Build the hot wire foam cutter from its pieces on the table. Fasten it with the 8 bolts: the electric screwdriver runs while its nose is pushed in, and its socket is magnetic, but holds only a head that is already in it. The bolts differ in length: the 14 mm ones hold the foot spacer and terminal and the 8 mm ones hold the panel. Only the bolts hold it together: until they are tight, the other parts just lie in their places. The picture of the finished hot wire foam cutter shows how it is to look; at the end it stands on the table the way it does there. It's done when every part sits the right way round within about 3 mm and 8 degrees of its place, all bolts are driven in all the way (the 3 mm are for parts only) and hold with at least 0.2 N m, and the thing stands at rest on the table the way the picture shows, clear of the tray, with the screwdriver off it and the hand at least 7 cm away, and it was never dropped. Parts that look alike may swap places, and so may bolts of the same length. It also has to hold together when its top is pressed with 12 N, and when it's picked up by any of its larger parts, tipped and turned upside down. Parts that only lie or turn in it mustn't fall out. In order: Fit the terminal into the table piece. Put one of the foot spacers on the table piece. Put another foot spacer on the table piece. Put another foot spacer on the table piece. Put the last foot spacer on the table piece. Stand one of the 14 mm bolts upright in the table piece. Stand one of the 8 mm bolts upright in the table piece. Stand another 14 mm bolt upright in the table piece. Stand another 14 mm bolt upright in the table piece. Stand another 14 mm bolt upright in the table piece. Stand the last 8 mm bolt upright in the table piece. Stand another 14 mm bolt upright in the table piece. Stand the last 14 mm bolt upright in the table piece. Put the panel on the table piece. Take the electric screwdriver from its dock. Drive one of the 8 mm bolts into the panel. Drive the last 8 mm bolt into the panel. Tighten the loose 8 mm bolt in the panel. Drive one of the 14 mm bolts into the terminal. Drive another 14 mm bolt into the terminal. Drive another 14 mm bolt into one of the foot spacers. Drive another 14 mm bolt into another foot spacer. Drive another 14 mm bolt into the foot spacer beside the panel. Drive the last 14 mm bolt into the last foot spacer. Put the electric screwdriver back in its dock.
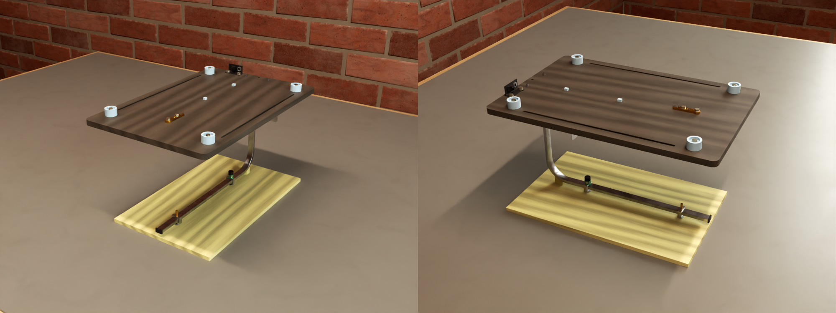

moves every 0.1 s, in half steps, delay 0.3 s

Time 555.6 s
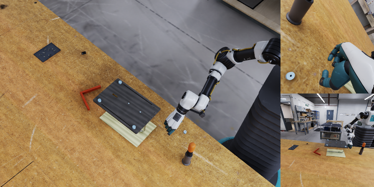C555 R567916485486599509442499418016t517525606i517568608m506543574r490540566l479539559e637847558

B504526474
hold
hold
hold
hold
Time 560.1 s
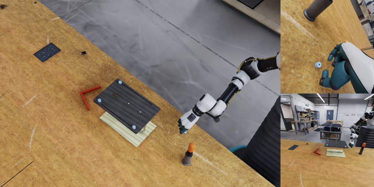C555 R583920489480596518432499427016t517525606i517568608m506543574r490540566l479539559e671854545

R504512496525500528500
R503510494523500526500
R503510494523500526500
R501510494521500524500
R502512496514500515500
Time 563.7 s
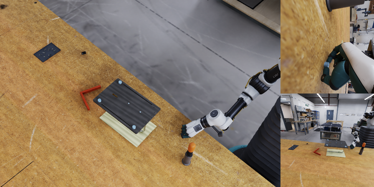C555 R584927489454579542432499427005t518532606i518560608m507545563r490542556l478542551e682863531

R500496498473500471500
R500498498473500471500
R500498500473500471500
R500496502475500470500
R500496502475500472500
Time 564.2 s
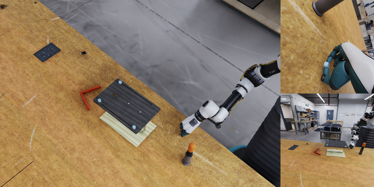C555 R584927489475594522432499427005t518532606i518560608m507545563r490543556l478542551e674858539

R502498500473500473500
R502498498473500471500
R500498498473500471500
R500496498475500470500
R500498498475500470500
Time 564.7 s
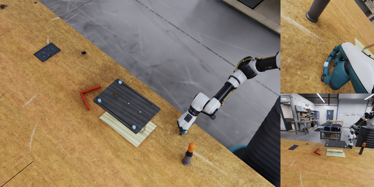C555 R585927488499600499432499427005t518532606i518560608m507545563r490543556l478542551e664851546

R500498498473500471500
R502500498473500471500
R502500498473500471500
R502500498479500476500t500501499i500497499
Rt500500501i500499500
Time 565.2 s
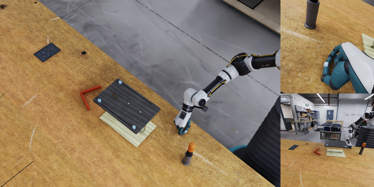C555 R585928488524594477432499427005t518532606i518560608m507545563r490543556l478542551e654845546

R504498496498500496500t500497501i500502500
Rt500495501i500504500
hold
Rt500499499i500503500m500499502r500499501l500499501
Rm500499505r500497503
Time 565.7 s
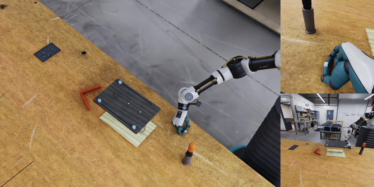C555 R585928487537586465432500427007t518531607i518561608m507545563r490543556l478542551e648844541

Rm500500506r500498506l500498505
R502496498505500506500m500500506r500499504l500499504
R506494497514500515500m500500506r500500503l501498504
R510492495523500524500m500499505r500500502l501499503
R513490491525500530500r500500502
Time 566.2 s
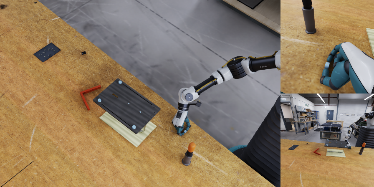C555 R586928487537586465432500427011t518528606i518565608m507544567r490540559l478540553e648845540

R516492484525500530500r500500502l500500502
R516494484527500529500r500500502
R513496487527500529500t500505500i500495500r500500503l500500502
R507496489527500531500r500500502
R503496494521500526500
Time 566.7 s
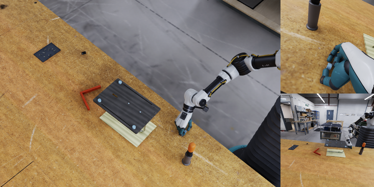C555 R587927486521596480432499427011t518528606i518565608m507543574r490540563l479539558e657846547

Rt500502500
R502498500504500504500t500498499i500498499
Rt500501499i501496498m500500498r500500498l500501498
R500498498t500502499i501495498m500500497r500500497l501500497
Rt500503499m500500497r500500497l501500497
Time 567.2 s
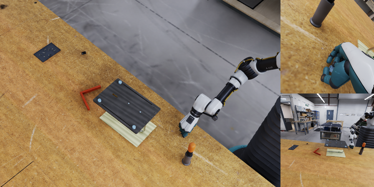C555 R588927485500600498432499427003t518533606i518560608m507543574r490540566l479539560e667852546

Rt500503499i500496499m500500497r500500497l501500497
R500498498t500503499m500500497r500500497
Rm500500497r500500497l500500498
Rt500500502i499504502m500500502r500500502l500500502
R500498500r500500504l500499503
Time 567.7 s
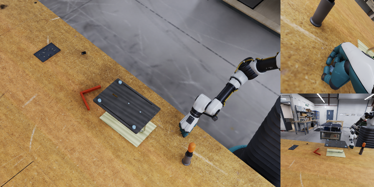C555 R588927485500600499432499427000t518536605i519555606m507543570r490540563l480539556e667852545

R498496504l500500502
R495496507m500500502r500500502l500500502
R495496507m499500502r500500502
R494496505m499500502
R494496505m500500502l500500501
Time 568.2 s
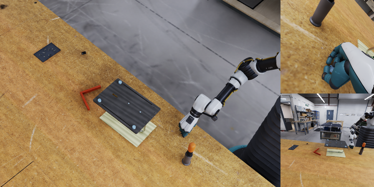C555 R588927485500600499432499427000t518537606i518557608m507543571r490540564l479539558e666852545

R494496505
R494496503
R494492503t500493500i499507500
R496484502
R496478504t499490501i499509500
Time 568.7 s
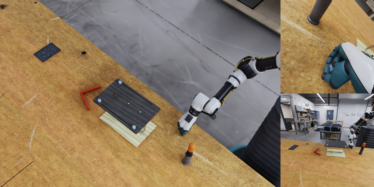C555 R586927487500600499432499427000t518536607i518558608m506543574r490540566l479539559e665851546

R493474507
R487476509t500496500
R483478514t500499499
R485484512
hold
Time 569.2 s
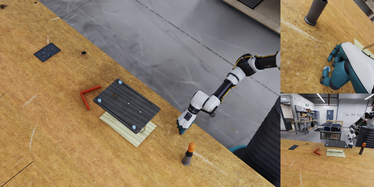C555 R584924488500600499432499427014t517526607i517567608m507543574r490540566l479539559e663848549

hold
hold
hold
hold
hold
hold
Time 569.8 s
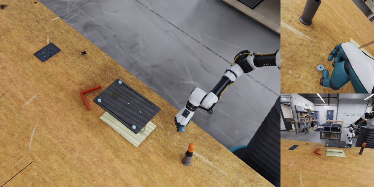C555 R582921491500600499432499427015t517526606i517568608m507543574r490540566l479539559e660845551

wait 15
R502500500
R504510500
R506520499
R508524497
R508522497
R504518498502500502500
R502512498
R500508498
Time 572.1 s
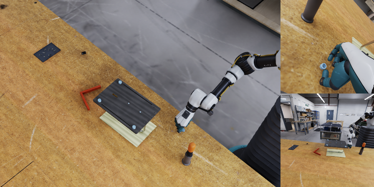C555 R582924491500600499432499427015t517526606i517568608m507543574r490540566l479539559e662847549

hold
R502500500
hold
hold
R500498498
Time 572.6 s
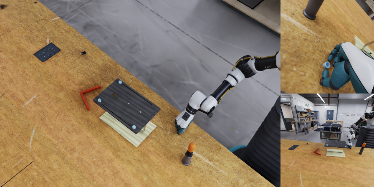C555 R583928491499600500432499427015t517526606i517568608m507543574r490540566l479539559e663850547

hold
hold
R502496498
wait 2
R502498498
R502500498
hold
R500500498
hold
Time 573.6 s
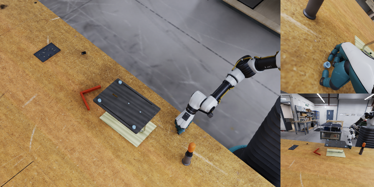C555 R583928491499600500432499427015t517526606i517568608m507543574r490540566l479539559e663850547

R502500500
R502500500i500501500
R502502500
R502496498
R502496498
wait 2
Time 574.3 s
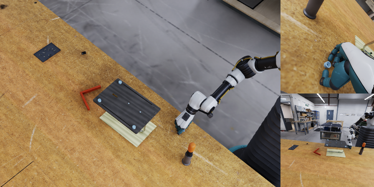C555 R583929491499600500432499427015t517526606i517568607m507543574r490540566l479539559e663850546

hold
hold
Rt500505500i500495500
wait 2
Ri500495500
Rt500501500
Rt500502500i500495500
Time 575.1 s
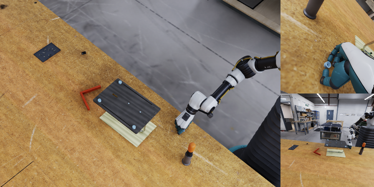C555 R583929491499600500432499427010t517529606i517565607m507543574r490540566l479539559e663850546

Rt500503500i500500501
Rt500500499i500499499
Rt501502498i501496498m500500497r500500497l500501498
Rt501503498l501500497
Rt501504498i501495498m500500497r500500497l501500497
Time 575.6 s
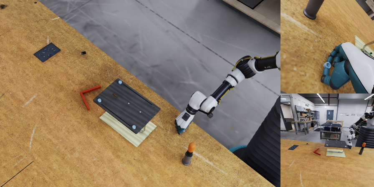C555 R583929491499600500432499427005t517531607i518561608m507543574r490540566l479539559e663850546

Rt500504499m500500497r500500497l500500497
Rm500500497r500500497
Rm500500497r500500497l500500498
Rm500500497r500500497l500501498
Rm500500497l500501498
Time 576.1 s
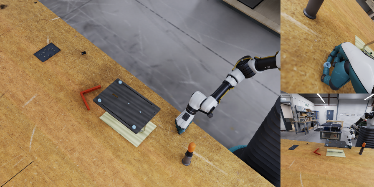C555 R583929491499600500432499427004t518532606i518560607m507543570r490540562l479539556e663850546

Ri501495498m500500497r500501498l500501498
Rl500501498
Rm500501498r499501499
R502482500r499501499l500501499
R502460502500502500500m500501499
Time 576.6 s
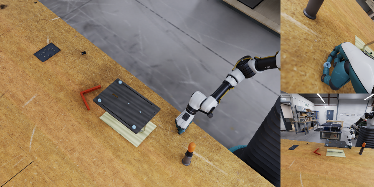C555 R583929491499600500432499427004t518532606i518560608m507543565r491540558l479540552e663850546

R502432500500506500500r500501499
R500412500502510498500r500501499
R492398499502514498500r500502499
R482396498502516498500
R470404501502520498500
